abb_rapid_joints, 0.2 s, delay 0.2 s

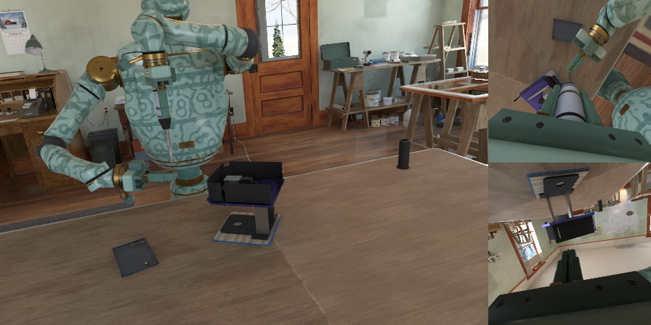R joints 30 45 -48 99 147 -41 98, 461 -80 185, 25 96 -9, -97 26 0, 2. L joints 106 -3 -81 72 141 -125 40, 464 -71 370, 0 -1 -100, -98 -18 0, 36. Torso joints 343. Base. Camera 1404 -89 537, -91 22 -34, 27 96 -9
T_ROB_R: MoveAbsJ [30.4,44.6,-48.0,99.3,146.8,-41.1,98.1], vmax, fine, tool0;
T_ROB_R: g_MoveTo 1.7;
T_ROB_L: MoveAbsJ [106.4,-2.7,-81.1,71.9,140.5,-125.1,40.1], vmax, fine, tool0;
T_ROB_L: g_MoveTo 36.2;
Set_torso [342.8];
Set_base [0.0,0.0,0.0];

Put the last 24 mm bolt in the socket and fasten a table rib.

T_ROB_R: g_MoveTo 0.0;
T_ROB_L: MoveAbsJ [103.9,-2.2,-81.6,73.6,137.4,-123.3,39.7], vmax, fine, tool0;
T_ROB_L: g_MoveTo 26.4;
Set_base [0.0,-0.1,0.0];
